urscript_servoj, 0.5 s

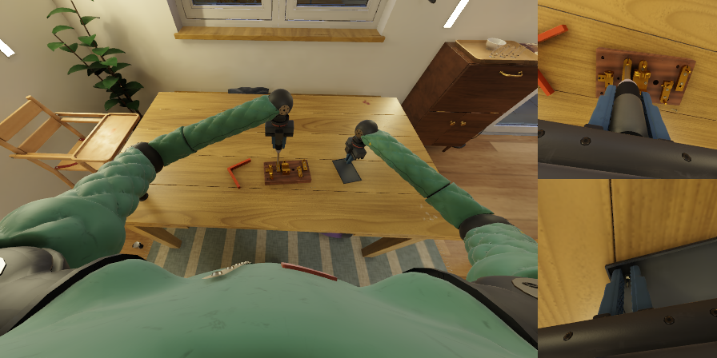R joints 31 47 -42 94 -127 90 108, 746 -392 15, 0 0 -100, -98 -21 0, 11. L joints 55 25 -67 107 61 -103 72, 684 -18 179, 0 -2 -100, 0 -100 2, 31. Torso joints 780. Camera 132 -1 765, 54 3 -84, 4 -100 0
servoj([0.5376, 0.8155, -0.7320, 1.6448, -2.2085, 1.5699, 1.8908]) # right
rq_move(230) # right
servoj([0.9547, 0.4407, -1.1688, 1.8697, 1.0562, -1.7968, 1.2498]) # left
rq_move(184) # left
set_torso([0.780])

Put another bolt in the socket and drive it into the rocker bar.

servoj([0.5377, 0.8032, -0.7391, 1.6578, -2.2181, 1.5776, 1.9113]) # right
servoj([0.9525, 0.4407, -1.1732, 1.8684, 1.0488, -1.7932, 1.2495]) # left
rq_move(207) # left
